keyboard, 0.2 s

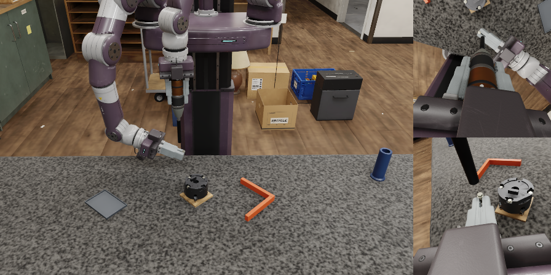R -88 642 932, 93 29 -23, -25 4 -97, 3. L -86 440 931, 0 100 0, -99 0 -14, 37. Base. Camera 748, 0 53 85, 100 0 0

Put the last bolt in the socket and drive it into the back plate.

R> a8 r2 w1 k3 l3 x3 L> w1 x10
